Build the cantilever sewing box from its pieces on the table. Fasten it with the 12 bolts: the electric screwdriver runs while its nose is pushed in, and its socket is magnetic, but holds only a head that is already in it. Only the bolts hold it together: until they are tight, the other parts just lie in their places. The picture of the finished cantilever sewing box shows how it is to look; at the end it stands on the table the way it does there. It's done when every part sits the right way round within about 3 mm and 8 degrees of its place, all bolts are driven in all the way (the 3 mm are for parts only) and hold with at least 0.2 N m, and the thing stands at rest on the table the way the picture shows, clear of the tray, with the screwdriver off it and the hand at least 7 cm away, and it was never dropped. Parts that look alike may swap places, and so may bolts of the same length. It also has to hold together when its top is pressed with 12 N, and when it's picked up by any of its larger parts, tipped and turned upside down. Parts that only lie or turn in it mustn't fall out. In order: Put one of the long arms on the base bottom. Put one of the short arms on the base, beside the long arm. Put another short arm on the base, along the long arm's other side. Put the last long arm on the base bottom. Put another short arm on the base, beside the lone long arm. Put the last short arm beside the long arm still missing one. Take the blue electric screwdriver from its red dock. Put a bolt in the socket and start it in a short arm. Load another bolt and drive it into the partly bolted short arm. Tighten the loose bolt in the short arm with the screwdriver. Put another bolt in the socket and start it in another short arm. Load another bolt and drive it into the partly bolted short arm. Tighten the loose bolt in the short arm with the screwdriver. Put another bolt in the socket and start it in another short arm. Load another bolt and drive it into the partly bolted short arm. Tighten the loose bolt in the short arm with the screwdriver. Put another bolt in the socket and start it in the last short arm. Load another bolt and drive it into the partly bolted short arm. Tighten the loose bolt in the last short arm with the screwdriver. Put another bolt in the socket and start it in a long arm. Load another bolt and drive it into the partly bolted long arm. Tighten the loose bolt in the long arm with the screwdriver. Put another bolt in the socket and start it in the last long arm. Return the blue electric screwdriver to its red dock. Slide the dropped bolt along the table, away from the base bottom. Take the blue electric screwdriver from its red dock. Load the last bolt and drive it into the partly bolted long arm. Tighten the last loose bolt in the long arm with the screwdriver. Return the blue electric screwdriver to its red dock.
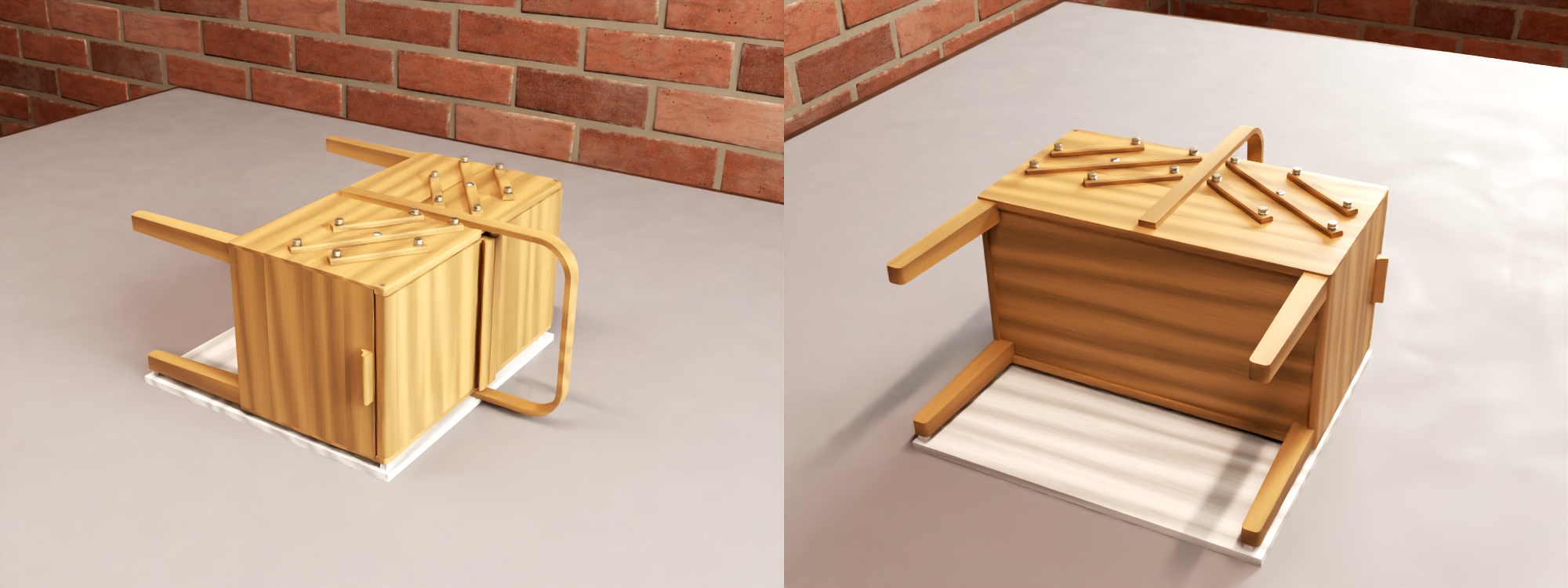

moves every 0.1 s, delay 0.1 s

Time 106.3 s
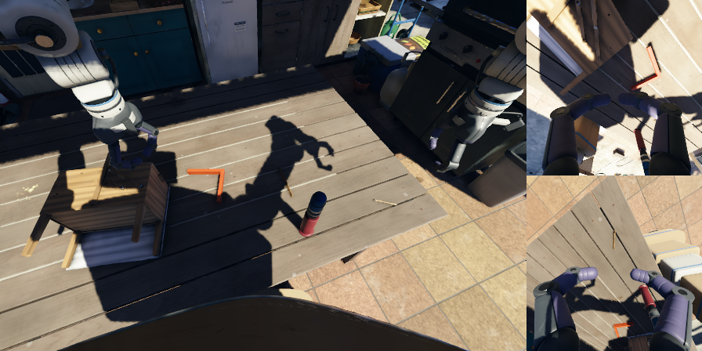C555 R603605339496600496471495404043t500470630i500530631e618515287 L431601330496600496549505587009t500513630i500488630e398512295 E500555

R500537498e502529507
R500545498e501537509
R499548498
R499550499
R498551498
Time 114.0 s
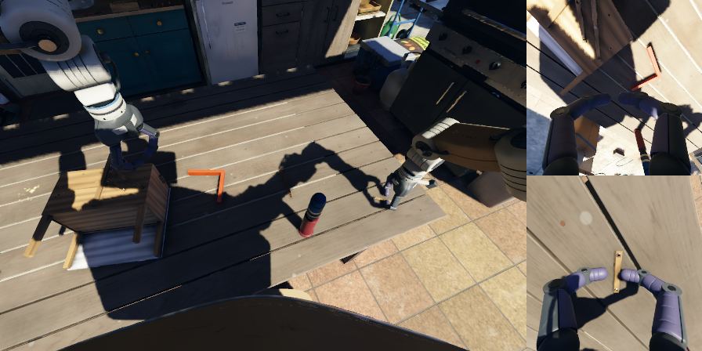C555 R605665343497600496471496405018t500483630i500517630e600559297 L431602330496600496549505587009t500513630i500488630e398513295 E500555

Ri500499500
R500498498
hold
hold
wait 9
R499500496
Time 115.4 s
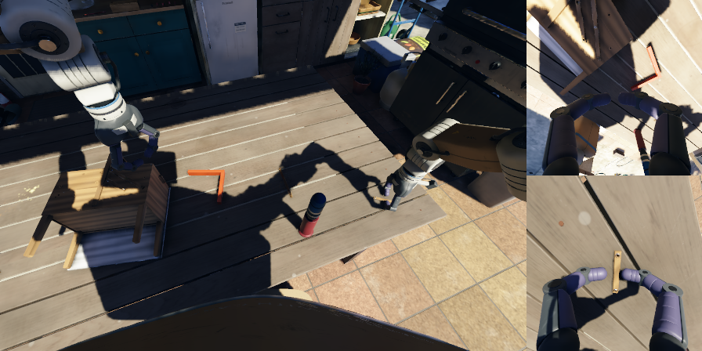C555 R605665343497600496471496405019t500482630i500518630e601559297 L431602330496600496549505587009t500513630i500488630e398513295 E500555

Rt500501500i500499500
R499500496t500503499i500496498
R499500497
Ri500496499
Rt500501500
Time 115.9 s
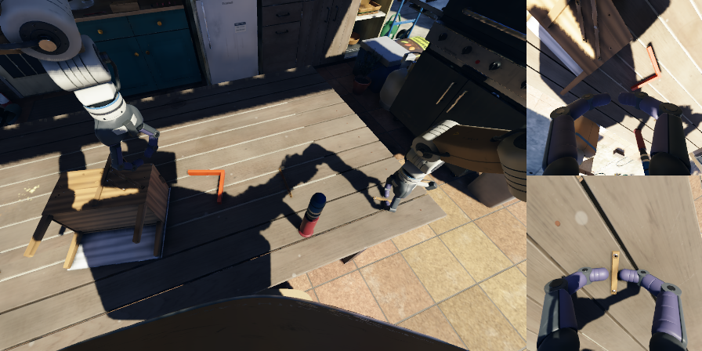C555 R604666343497600496471496405012t500485629i500513629e601559297 L431602330496600496549505587009t500513630i500488630e398513295 E500555

Rt500501500
Rt500502500i500498500
hold
Rt500502500i500498500
Ri500498500
Rt500502500
hold
R500499498i500498500
Rt500501500
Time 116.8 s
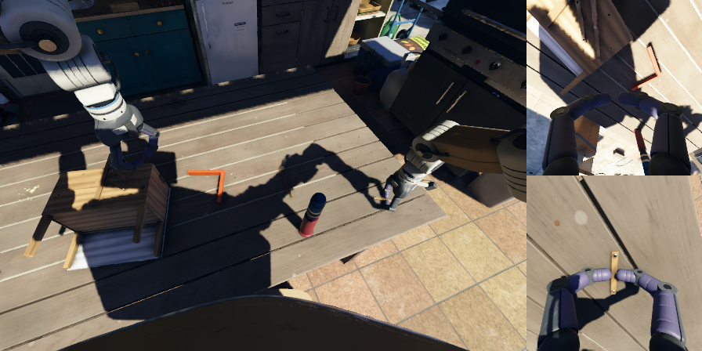C555 R604666343497600496471496405004t500489628i500510628e601559297 L431602330496600496549505587009t500513630i500488630e398513295 E500555

hold
Rt500501500
Rt500502500
Ri500498500
hold
hold
Ri500497499
R500499498t500502500
R500498498
hold
hold
Rt500502499i500496498
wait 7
R499496498
R499490498
